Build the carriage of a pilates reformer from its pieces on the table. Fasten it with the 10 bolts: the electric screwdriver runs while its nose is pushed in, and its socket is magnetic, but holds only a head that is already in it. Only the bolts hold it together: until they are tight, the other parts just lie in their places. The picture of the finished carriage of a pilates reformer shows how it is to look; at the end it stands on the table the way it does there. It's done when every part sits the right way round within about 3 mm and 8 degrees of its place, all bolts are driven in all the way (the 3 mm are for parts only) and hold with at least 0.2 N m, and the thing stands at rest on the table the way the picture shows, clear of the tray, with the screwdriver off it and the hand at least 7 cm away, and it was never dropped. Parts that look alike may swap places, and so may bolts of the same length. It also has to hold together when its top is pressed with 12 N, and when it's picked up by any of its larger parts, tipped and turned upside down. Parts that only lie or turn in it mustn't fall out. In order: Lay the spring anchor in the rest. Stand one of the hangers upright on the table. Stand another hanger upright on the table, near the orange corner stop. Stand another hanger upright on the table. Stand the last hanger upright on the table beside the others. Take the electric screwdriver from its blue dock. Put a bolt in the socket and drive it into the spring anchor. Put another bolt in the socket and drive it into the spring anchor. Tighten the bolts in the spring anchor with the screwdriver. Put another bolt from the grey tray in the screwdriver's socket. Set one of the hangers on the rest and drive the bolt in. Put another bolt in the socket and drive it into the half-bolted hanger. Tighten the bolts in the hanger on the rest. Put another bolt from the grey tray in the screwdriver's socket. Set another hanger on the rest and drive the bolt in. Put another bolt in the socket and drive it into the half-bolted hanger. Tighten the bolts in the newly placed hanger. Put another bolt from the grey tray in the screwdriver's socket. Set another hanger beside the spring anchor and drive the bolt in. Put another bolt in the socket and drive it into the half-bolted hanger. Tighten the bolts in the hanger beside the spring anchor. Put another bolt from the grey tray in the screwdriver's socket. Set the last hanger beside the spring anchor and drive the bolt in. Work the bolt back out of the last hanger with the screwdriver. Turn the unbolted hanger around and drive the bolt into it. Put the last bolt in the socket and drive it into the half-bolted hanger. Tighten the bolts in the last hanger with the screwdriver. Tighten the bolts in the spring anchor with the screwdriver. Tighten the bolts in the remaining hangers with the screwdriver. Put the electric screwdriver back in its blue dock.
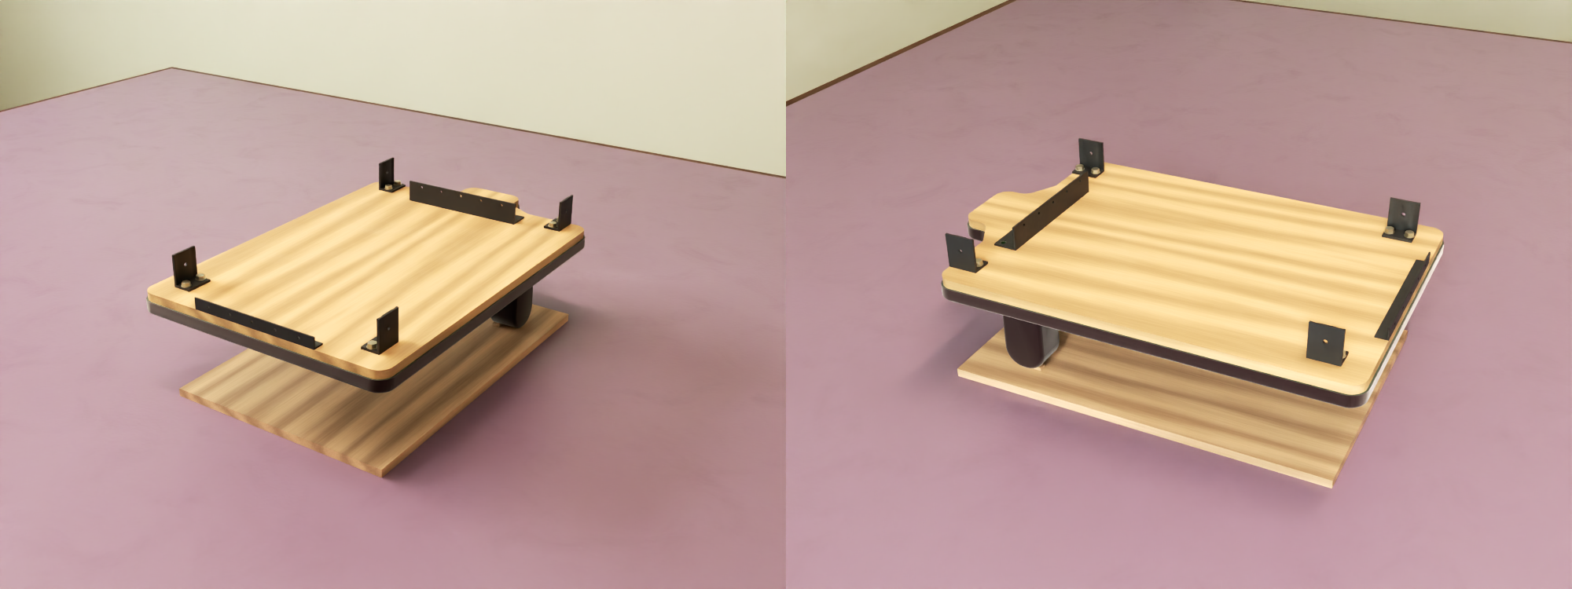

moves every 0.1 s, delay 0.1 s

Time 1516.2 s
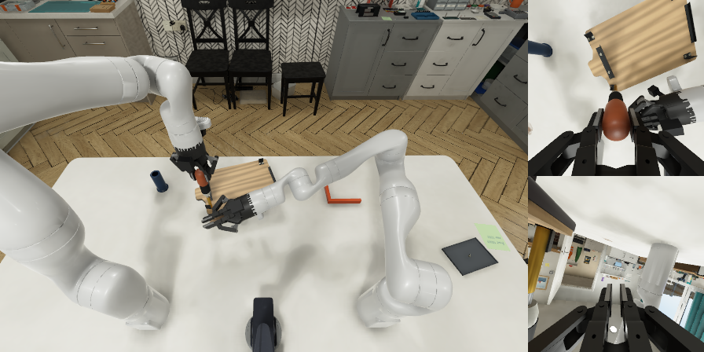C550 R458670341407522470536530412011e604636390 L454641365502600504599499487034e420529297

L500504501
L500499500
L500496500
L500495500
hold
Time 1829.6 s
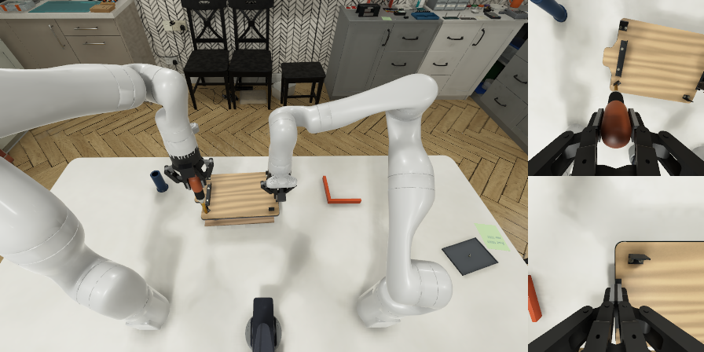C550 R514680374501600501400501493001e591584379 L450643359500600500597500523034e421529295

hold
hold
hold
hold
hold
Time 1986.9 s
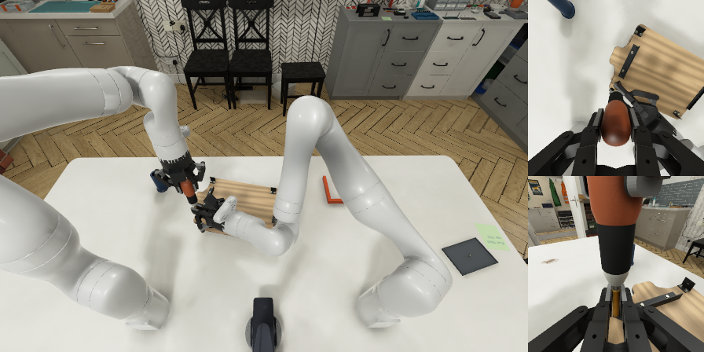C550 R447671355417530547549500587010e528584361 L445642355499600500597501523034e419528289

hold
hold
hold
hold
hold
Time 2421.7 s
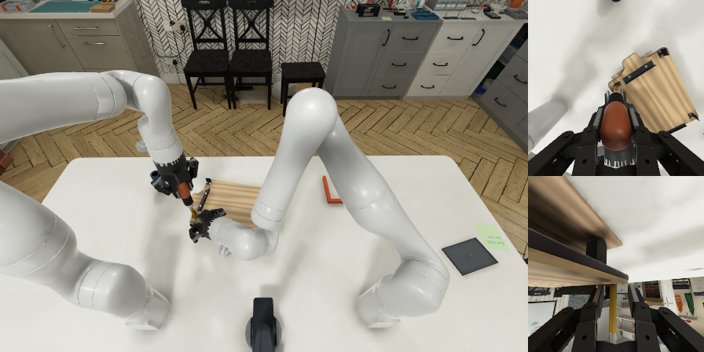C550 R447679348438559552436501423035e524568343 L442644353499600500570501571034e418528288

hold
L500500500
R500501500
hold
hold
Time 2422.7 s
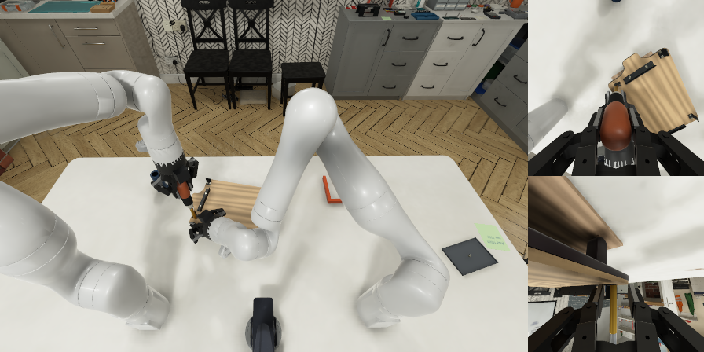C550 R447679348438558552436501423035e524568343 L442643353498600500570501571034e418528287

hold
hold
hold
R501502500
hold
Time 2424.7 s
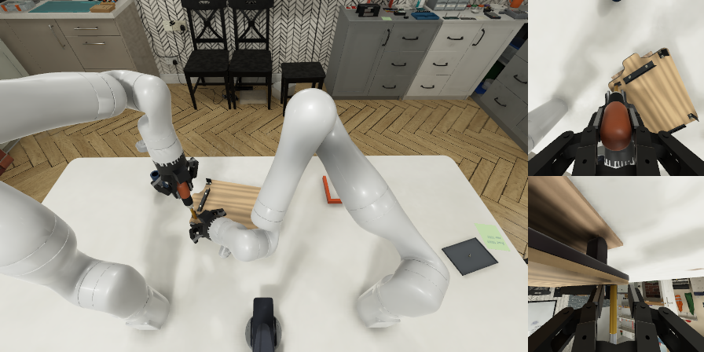C550 R447679348438558552436501423035e524568343 L442643353499600500570501571034e418528288

hold
hold
hold
hold
hold
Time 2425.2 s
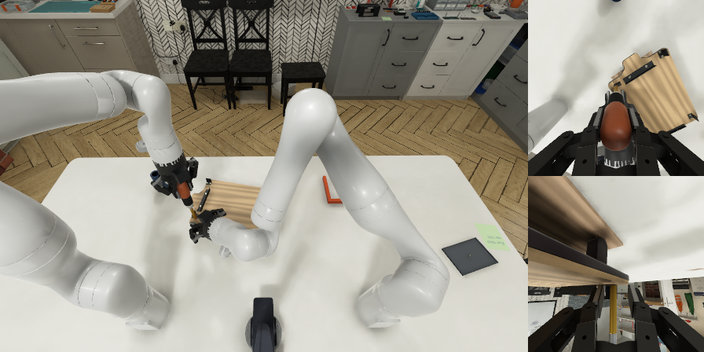C550 R447679348438558552436501423035e524568343 L442643353499600500570501571034e418528287

hold
hold
hold
hold
hold
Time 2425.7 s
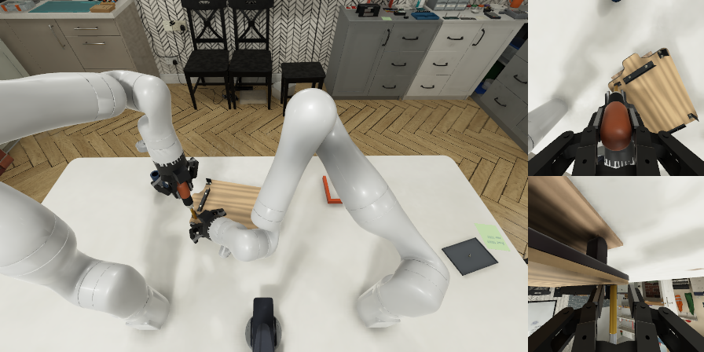C550 R447679348438558552436501423035e524568343 L442643353499600500570501571034e418528287

hold
hold
hold
hold
hold
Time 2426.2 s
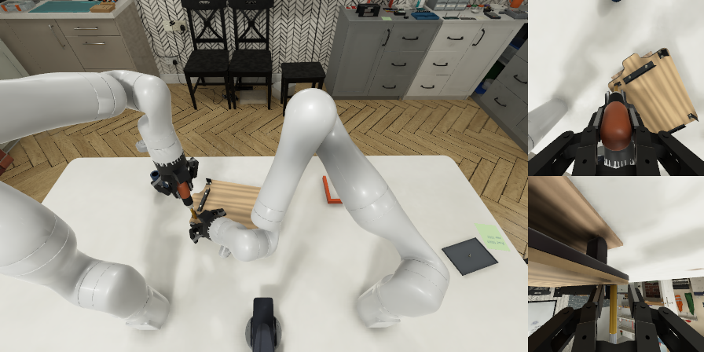C550 R447679348438558552436501423035e524568343 L442643353499600500570501571034e418528287

hold
hold
hold
hold
hold
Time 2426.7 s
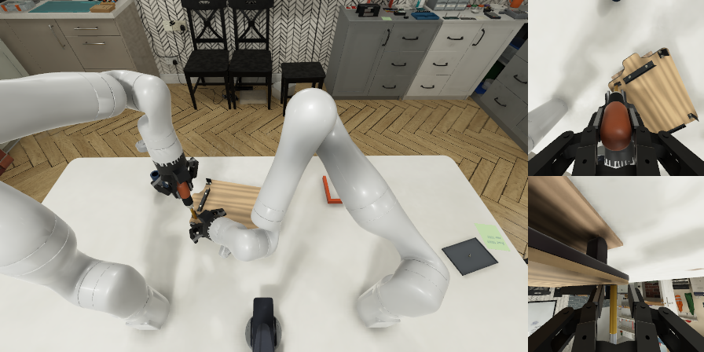C550 R447679348438558552436501423035e524568343 L442643353499600500570501571034e418528288

hold
R500504500 L500498500
R500506500 L500497500
R501508500
R501509500 L501495500
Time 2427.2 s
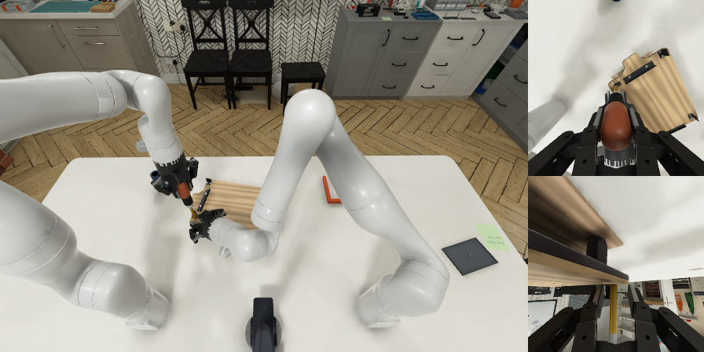C550 R447679348438558553436501423035e524569343 L442643353499600500570501571034e418528288

R501511500 L500494500
R501513500
R502514500 L501493501
R502515499 L501492501
R502516499
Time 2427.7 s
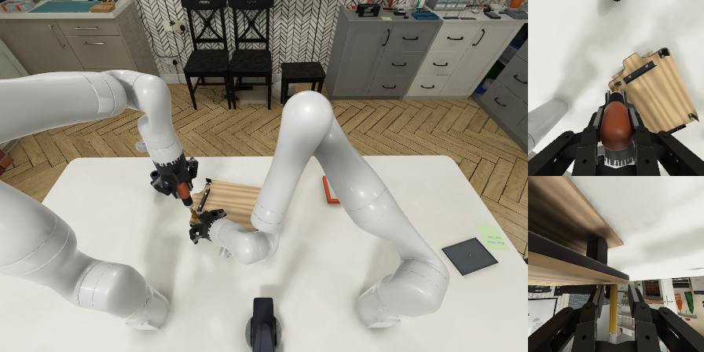C550 R447680348437557553436502423035e522569343 L442643353499600499570501571034e418528288

hold
hold
hold
hold
hold
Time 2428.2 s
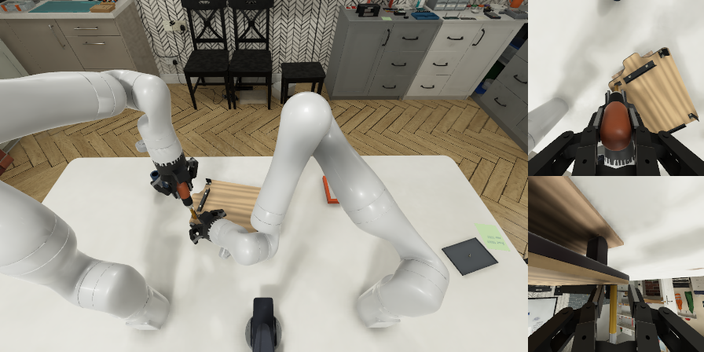C550 R447680348437556554436502423035e522570343 L442643353499600499570502571034e418528288

hold
hold
hold
hold
hold
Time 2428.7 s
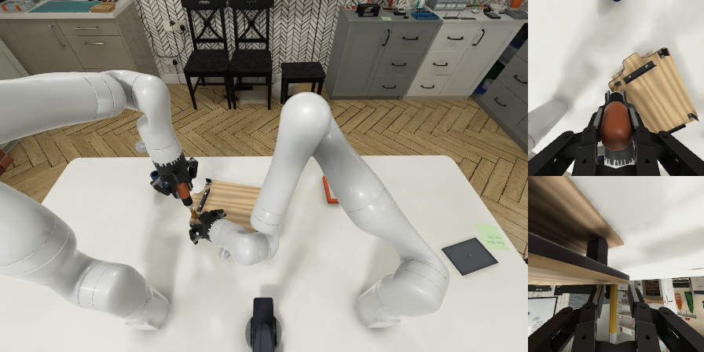C550 R447680348437556554436503423035e522570343 L442643353499600500570501571034e418528287

hold
hold
hold
hold
hold
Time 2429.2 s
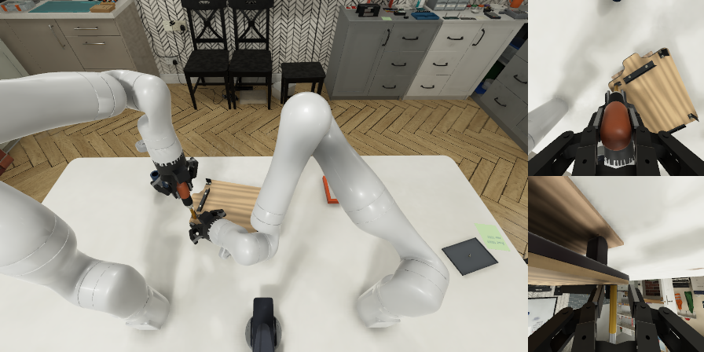C550 R446680348437556554436502423035e522570343 L441643353499600500570501571034e418528288

R503517499 L502491501
R504519499
R504521499 L502491500
R504522498 L502489500
R504524498 L501488500
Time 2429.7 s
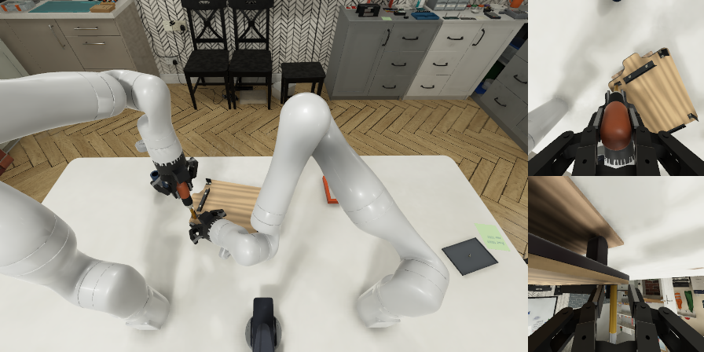C550 R446680348437556554436502423035e522570343 L441643353499600500570501571034e418528287

R504525498 L501487501
R504526498 L501486501
R504527498 L502485501
hold
hold
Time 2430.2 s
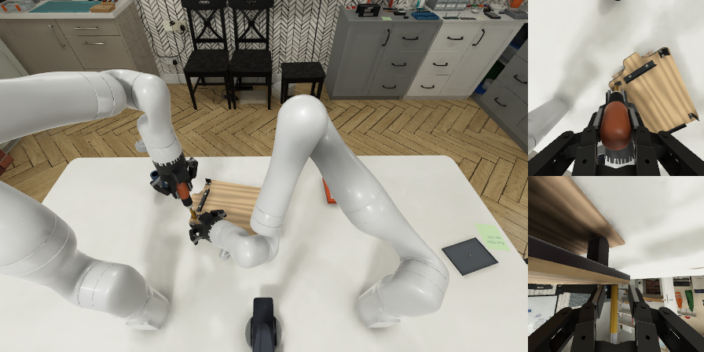C550 R447680348437554555436503423035e520571343 L441643353499600499570502571034e418528288

hold
hold
hold
hold
hold
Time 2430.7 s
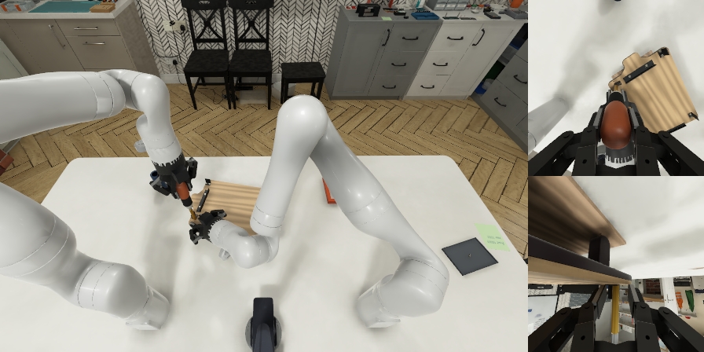C550 R447680348437554555436503424035e520571343 L441643352499600499570501571034e418528287

L502486502
hold
hold
R503527496
hold
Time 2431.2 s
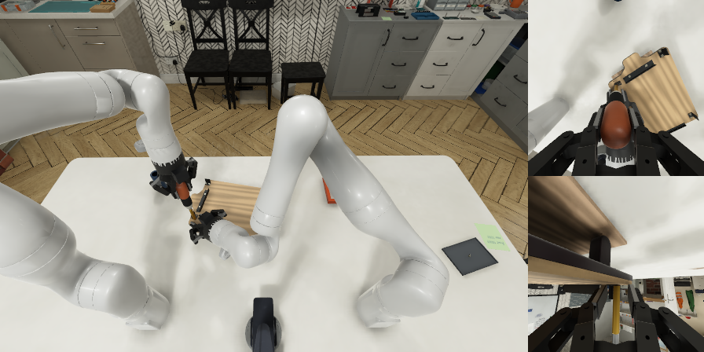C550 R447680348437554555436503424035e520571343 L441643352499600499570501571034e418528287

hold
hold
hold
hold
R503524495 L502488503
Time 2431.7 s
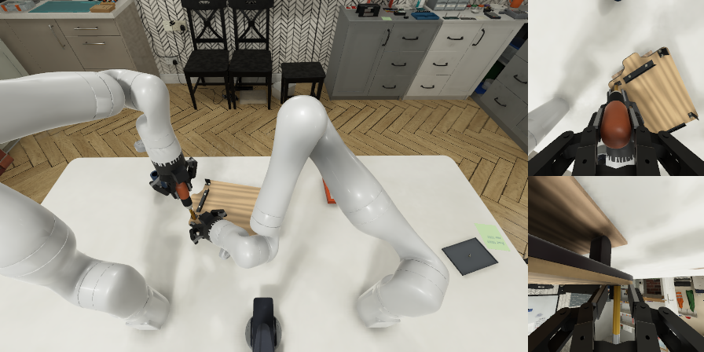C550 R447680349437554556435503424035e520571343 L441643352499600499570501571034e418528287

R503522496 L503490503
R502519496 L502491503
R502516496495499498497 L502492503
R502514496 L502494503
R502512497 L502495502
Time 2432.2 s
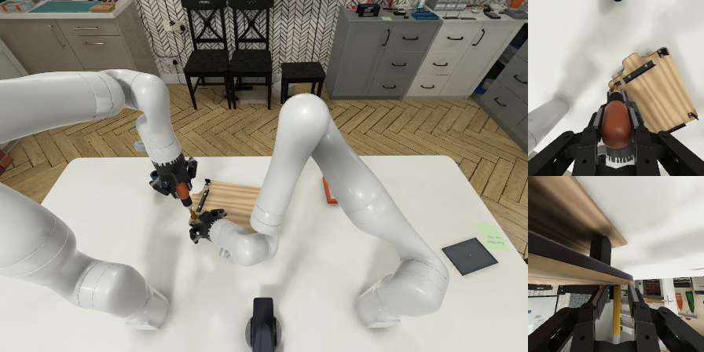C550 R447680349437555555436503423034e521570343 L441643352499600499570501571034e418528287

R502508497 L502496502
R501507497 L502498502
R500505498 L502499502
R501503499 L502500501
R501502499
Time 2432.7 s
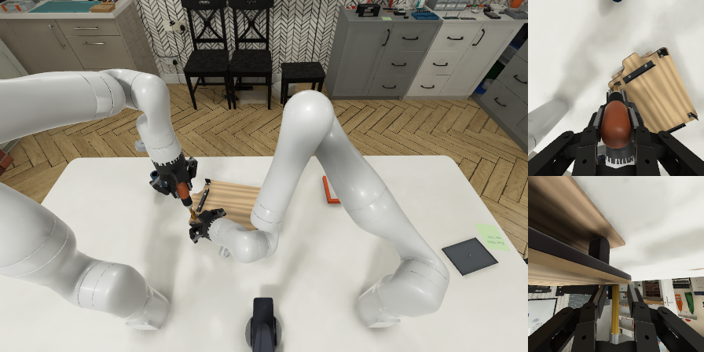C550 R446680348438557553436502423033e523569343 L441643353499600500570501571034e418528287

hold
hold
hold
hold
hold
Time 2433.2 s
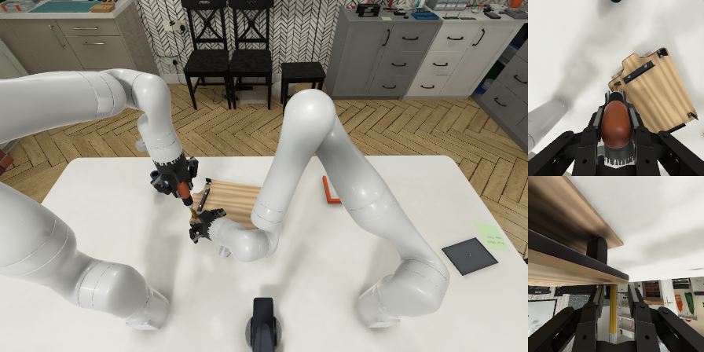C550 R447679348438558553436502423034e523569343 L442643353499600500570501571034e418528287

hold
hold
hold
hold
hold
